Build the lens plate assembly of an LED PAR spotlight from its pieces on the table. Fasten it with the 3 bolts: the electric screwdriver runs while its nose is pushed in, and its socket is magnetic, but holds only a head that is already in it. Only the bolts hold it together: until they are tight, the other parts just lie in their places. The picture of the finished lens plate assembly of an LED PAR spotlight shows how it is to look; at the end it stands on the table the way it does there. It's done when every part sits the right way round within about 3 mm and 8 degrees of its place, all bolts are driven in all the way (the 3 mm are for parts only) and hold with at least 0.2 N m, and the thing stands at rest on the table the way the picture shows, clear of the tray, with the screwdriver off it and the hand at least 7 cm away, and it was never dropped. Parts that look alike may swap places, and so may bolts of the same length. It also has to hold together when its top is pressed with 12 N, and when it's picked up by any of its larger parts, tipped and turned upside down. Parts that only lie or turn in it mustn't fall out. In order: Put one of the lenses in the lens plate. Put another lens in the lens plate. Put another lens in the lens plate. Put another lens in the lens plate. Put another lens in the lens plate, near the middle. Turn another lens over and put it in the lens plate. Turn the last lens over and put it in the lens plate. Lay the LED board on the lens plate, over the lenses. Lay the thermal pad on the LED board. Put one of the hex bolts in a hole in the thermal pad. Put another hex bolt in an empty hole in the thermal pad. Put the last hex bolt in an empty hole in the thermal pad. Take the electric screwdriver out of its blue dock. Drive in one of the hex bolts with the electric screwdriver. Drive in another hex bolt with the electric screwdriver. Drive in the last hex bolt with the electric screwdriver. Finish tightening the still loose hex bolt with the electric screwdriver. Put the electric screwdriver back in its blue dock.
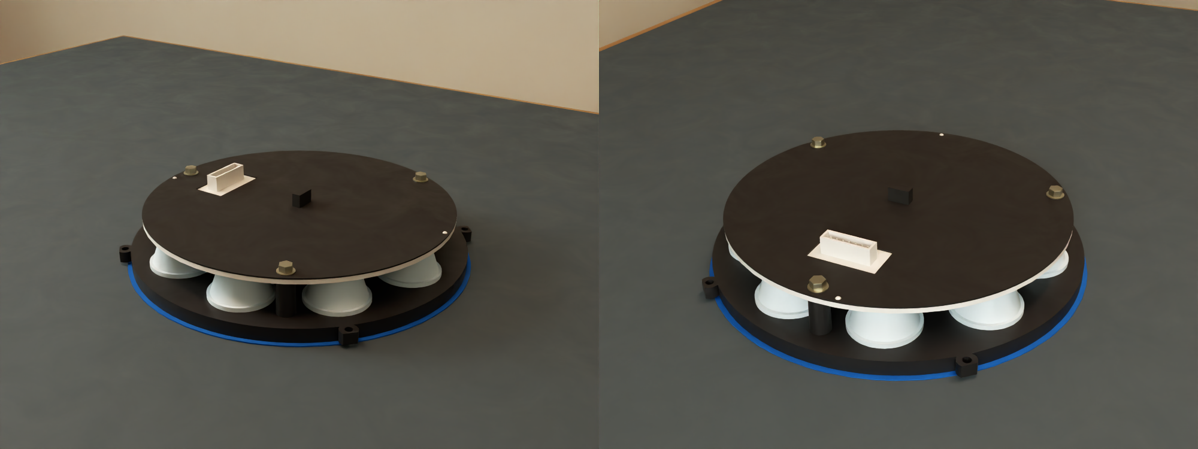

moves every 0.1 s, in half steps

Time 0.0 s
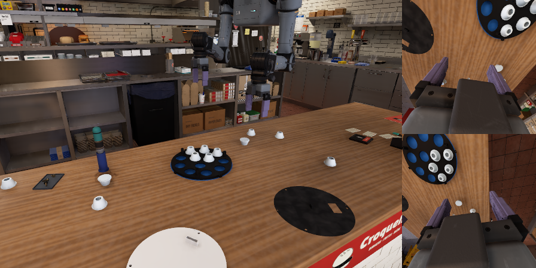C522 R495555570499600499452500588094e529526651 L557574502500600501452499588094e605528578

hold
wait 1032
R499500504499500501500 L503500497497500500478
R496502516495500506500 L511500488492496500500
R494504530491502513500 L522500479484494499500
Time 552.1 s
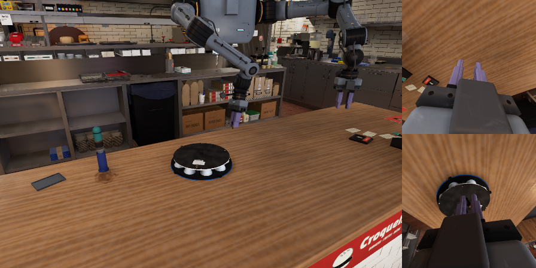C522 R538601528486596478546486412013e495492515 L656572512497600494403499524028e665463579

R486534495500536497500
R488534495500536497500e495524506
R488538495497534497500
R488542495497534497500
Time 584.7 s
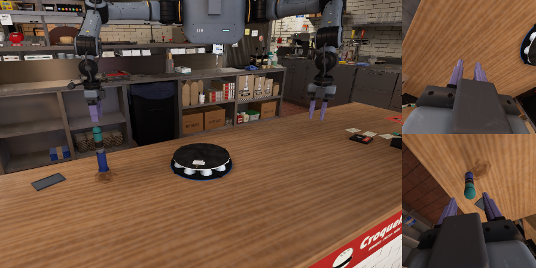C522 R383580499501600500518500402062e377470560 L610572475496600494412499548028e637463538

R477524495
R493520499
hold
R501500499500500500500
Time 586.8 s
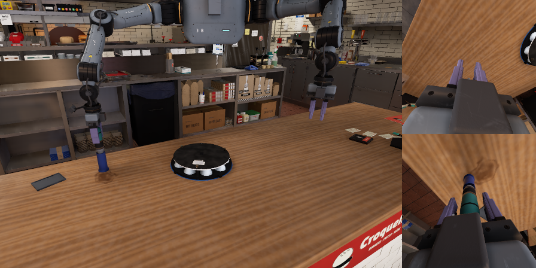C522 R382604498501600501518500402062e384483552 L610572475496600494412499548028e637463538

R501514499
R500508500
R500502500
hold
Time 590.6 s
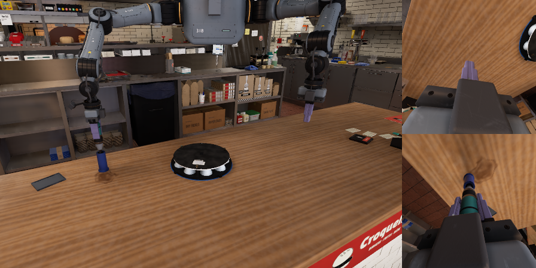C522 R382598498501600500518500402035e382481554 L601576480496600496417499556000e636466537

R499422499e481456521 L408542535500524500500
R501412499 L408544538501526499500
R507412495500498500500 L410544540501526499500
R520422496500496500500 L413544542501524499500
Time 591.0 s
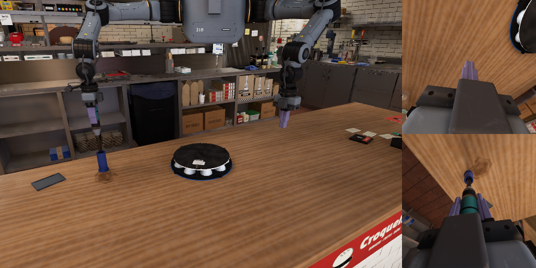C522 R383580498501600500519500402035e377472559 L581586488497600497429500571000e628471530

R556450492500490500500 L414542541500524500500
R589484486501482499500 L413544537500526500500
R604502484501478499500e523496456 L413546537501526499500e437530465
R603506483500480500500 L411544538501524499500
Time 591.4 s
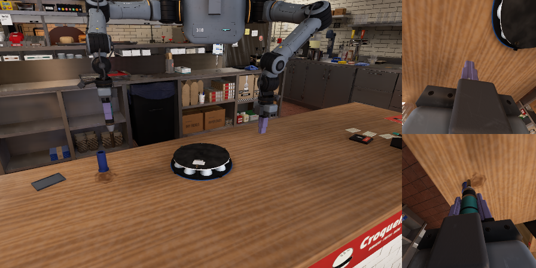C522 R402577495501600501532500405035e380469555 L561596497497600498444500583000e617478523

R601504481500480500500 L408542541500524500500
R605506482500480500500 L410542542501524499500
R605506485500480500500 L411540541501526499500e418534477
R600506488500480500500e544502448 L408540538500526500500
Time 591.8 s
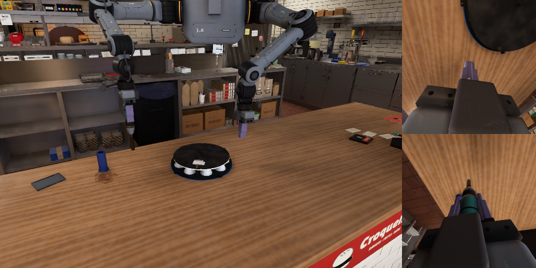C522 R424579492501600501546501411035e387471544 L542605506498600500461499592000e600486517

R600506488500480500500 L411542538499524499500
R605506485499480499500 L413544539501524499500
R605508485500478497500 L413546539501526499500
R601506484500480500500e567506447 L413542537500526500500
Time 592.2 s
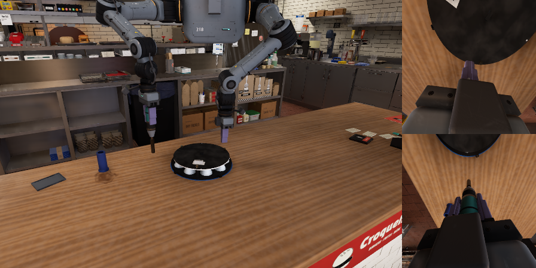C522 R444580490501600501558500418035e399473533 L525614513499600501477499597000e581495517

R601506484500480500500 L422546532500522500500
R604504484500480500500 L440552524500516500500
R603504488500480500500 L468550514e463548523
R603504488499480499500 L493544505500502500500
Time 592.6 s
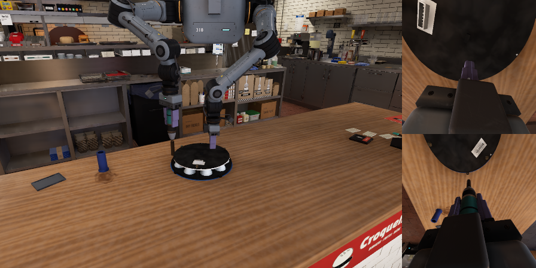C522 R469582486500600501571500429035e416475523 L511626519499600501489499599000e567505521

R603508485499480499500e585508466 L504530498
R600512483500480500500 L501516499
R587516490500482500500 L500512500
R571522502500486500500 L500512500
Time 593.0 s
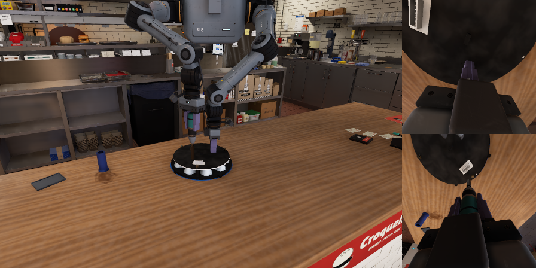C522 R490586484501600501580500440035e435478517 L512630519499600501489499599000e565508523

R549524509 L499512501
R527520509 L499510501
R512510505 L499508501
hold
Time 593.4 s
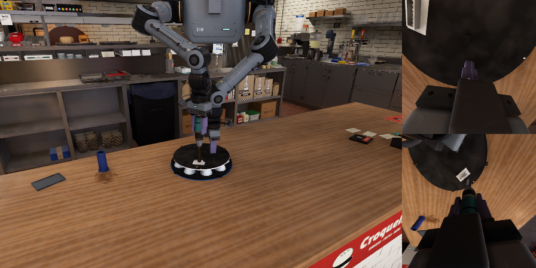C522 R495590486500600501581501441035e441481516 L512631519499600501489499599000e565509524

R500498500
hold
hold
hold
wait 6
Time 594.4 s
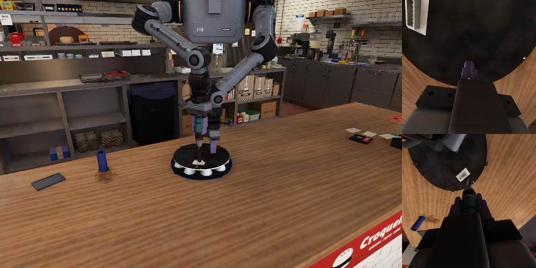C522 R495590486501600501581500441035e441482516 L512631519500600501489499599000e565509524

hold
hold
hold
hold
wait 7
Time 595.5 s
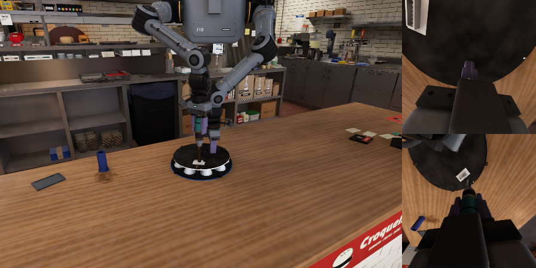C522 R495590486501600501581500441035e441482516 L512631519500600501489499599000e565509524

hold
hold
hold
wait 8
R499498499
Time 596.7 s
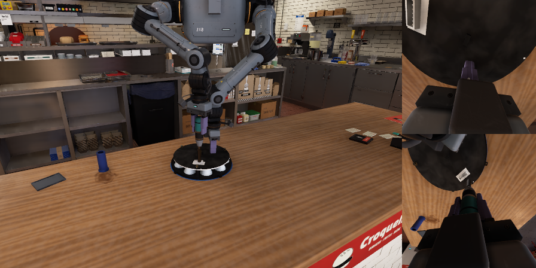C522 R495590486501600501581500441035e441482516 L512631519500600501489499599000e565509524

R492502490
R488506481
R488506484
R494502492
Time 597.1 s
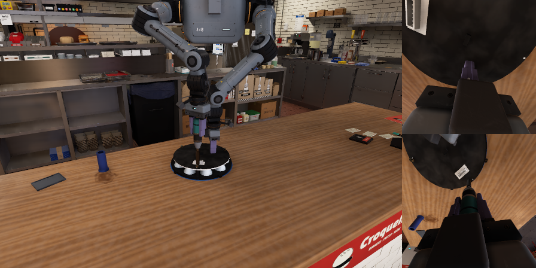C522 R493591483501600501581500441035e442482517 L512631519500600501489499599000e565509524

R497502497
R499502499
R500502500
R500502500
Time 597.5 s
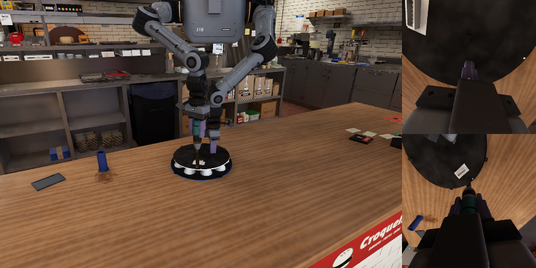C522 R493592482501600501581500441035e442483517 L512631519500600501489499599000e565509524

hold
R499502501
hold
R499502499
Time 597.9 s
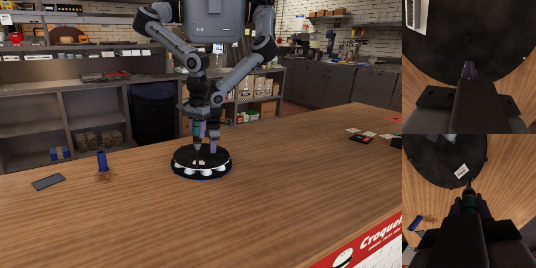C522 R493593482500600501581500441035e442483517 L512631519500600501489499599000e565509524

hold
R496502499
hold
hold
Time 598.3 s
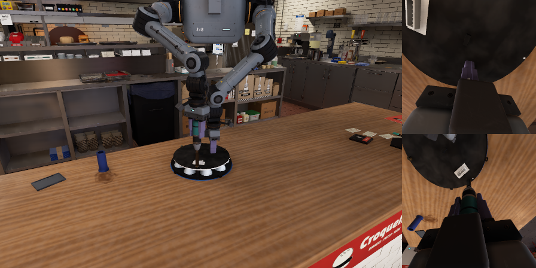C522 R493593482500600502581501441035e442483517 L512631519500600501489499599000e565509524

hold
R499504501
hold
hold
R499504501
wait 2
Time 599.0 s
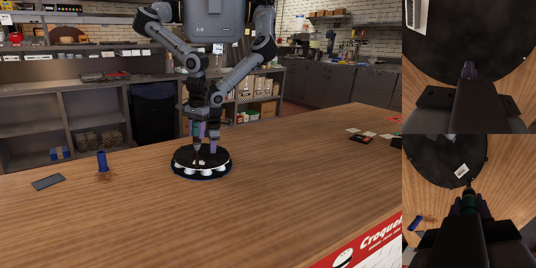C522 R493593482501600502581500441035e442483517 L512631519500600501489499599000e565509524

R499506501
hold
hold
R499506501
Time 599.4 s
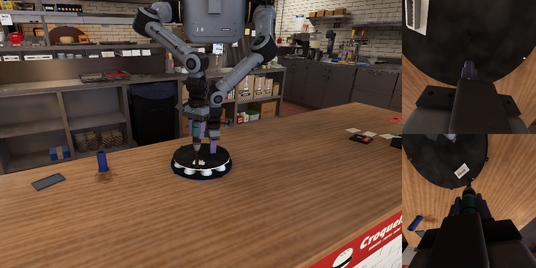C522 R493593482500600502581501441035e442484517 L512631519500600501489499599000e565509524

hold
R499508501
R501510501
R497510500
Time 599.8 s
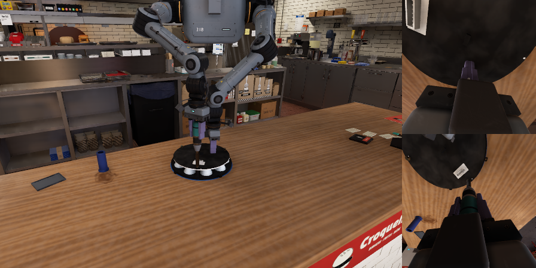C522 R493594482501600501581500441035e442484517 L512631519500600501489499599000e565509524

R497512503
R502512504
hold
hold
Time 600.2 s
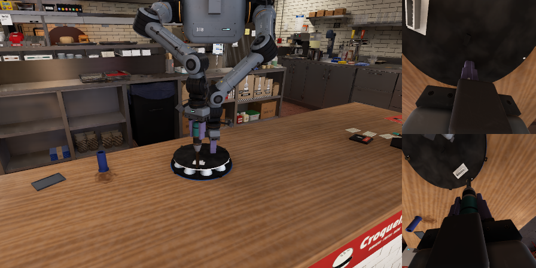C522 R493594481500600501581500441035e442484517 L512631519500600501489499599000e565509524

hold
hold
hold
hold
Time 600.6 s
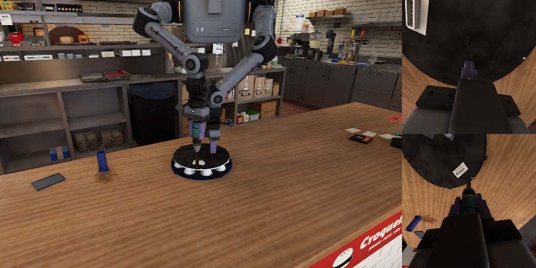C522 R493594481501600500581500441035e442484517 L512631519500600501489499599000e565509524

hold
hold
hold
hold
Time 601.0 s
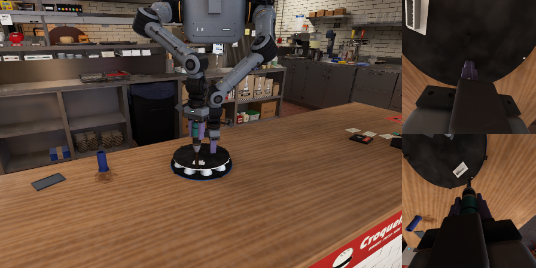C522 R492594481500600500581500441035e442484517 L512631519500600501489499599000e565509524

hold
hold
hold
hold
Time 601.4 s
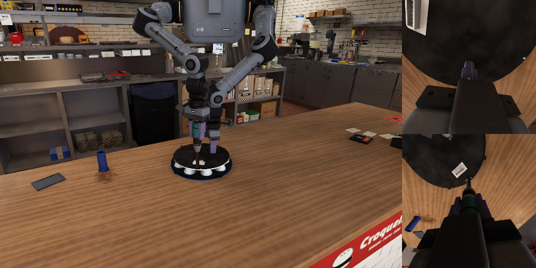C522 R492594481500600500581500441035e442484517 L512631519500600501489499599000e565509524

R496514510
R506510505
R501510501
hold
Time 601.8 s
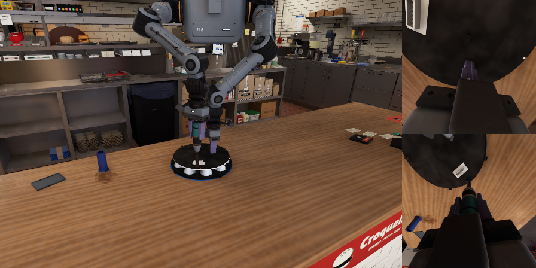C522 R492594481500600500581500441035e442484517 L512631519500600501489499599000e565509524

hold
hold
hold
hold
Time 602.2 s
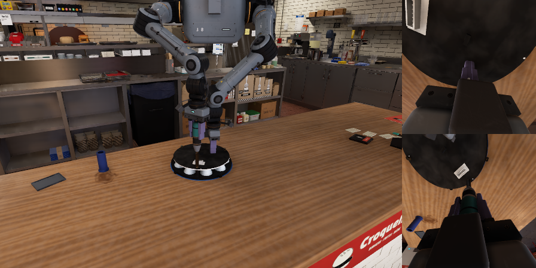C522 R493594482500600502581501442035e443484517 L512631519500600501489499599000e565509524

hold
R499508501
hold
hold
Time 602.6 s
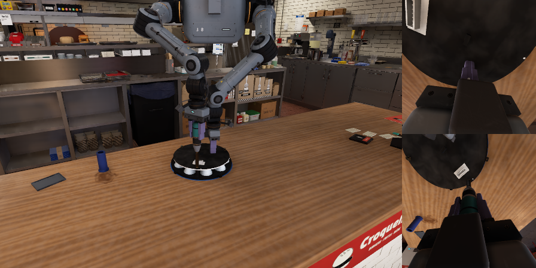C522 R493594482500600502581501442035e443484517 L512631519500600501489499599000e565509524

hold
hold
hold
hold
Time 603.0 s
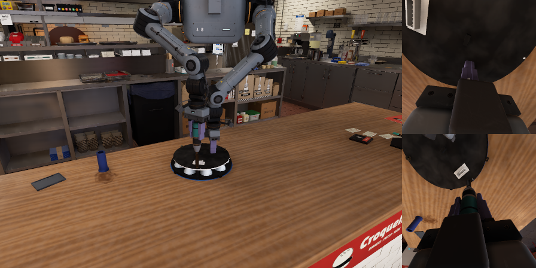C522 R493594482500600502581501442035e443484517 L512631519500600501489499599000e565509524

hold
hold
hold
hold
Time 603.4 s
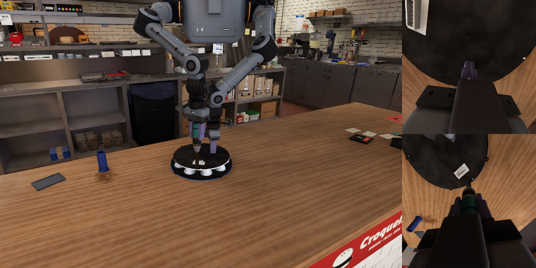C522 R493595482500600502581501442035e443484517 L512631519500600501489499599000e565509524

hold
hold
hold
hold
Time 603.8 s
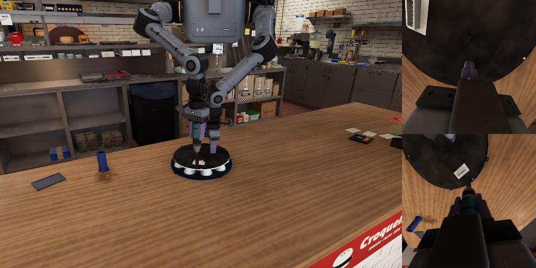C522 R493595482500600502581501442035e443485517 L512631519500600501489499599000e565509524

hold
hold
hold
hold
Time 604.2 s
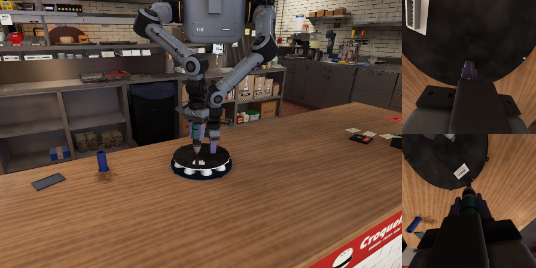C522 R493595482501600501581500441035e442485517 L512631519500600501489499599000e565509524

hold
hold
hold
hold
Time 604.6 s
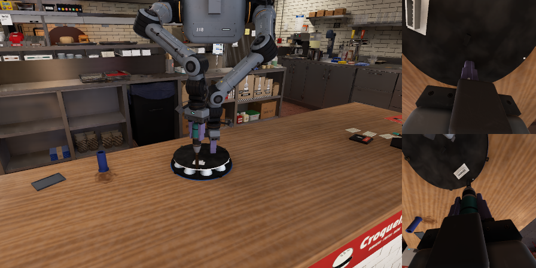C522 R493595482501600501581500441035e443485517 L512631519500600501489499599000e565509524

hold
hold
hold
L499508501500500500500
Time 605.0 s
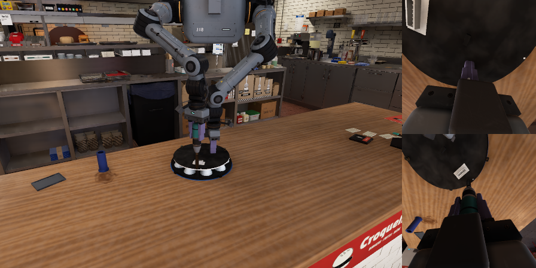C522 R493595482501600501581500441035e443485517 L512631519500600501489499599000e565509524

hold
hold
hold
hold
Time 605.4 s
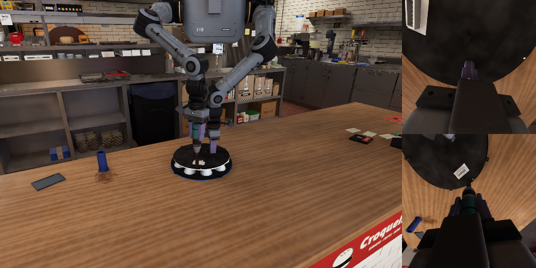C522 R493595482501600501581500441035e443485517 L512631519500600501489499599000e565509524

hold
hold
hold
hold
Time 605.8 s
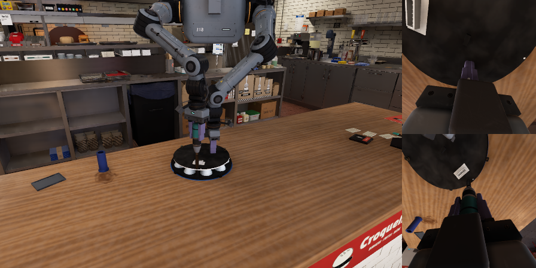C522 R493595482501600501581500441035e443485517 L512631519500600501489499599000e565509524

hold
hold
hold
hold
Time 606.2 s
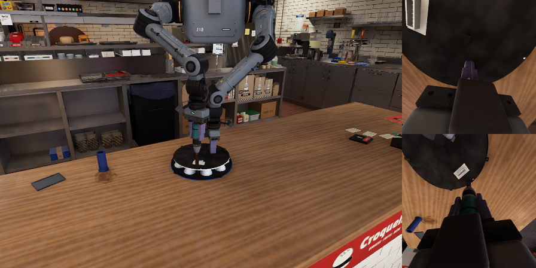C522 R493595482501600501581500441035e443485517 L512631519500600501489499599000e565509524

hold
hold
hold
hold
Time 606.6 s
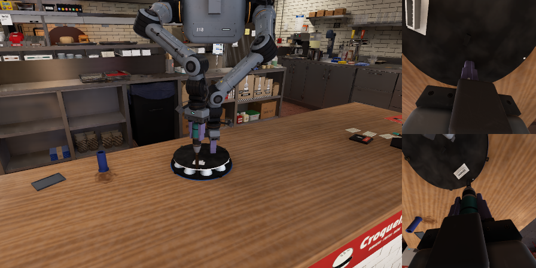C522 R493595482501600501581500441035e443485517 L512631519500600501489499599000e565509524

R500496500
R500488500
R499476499
R499462499
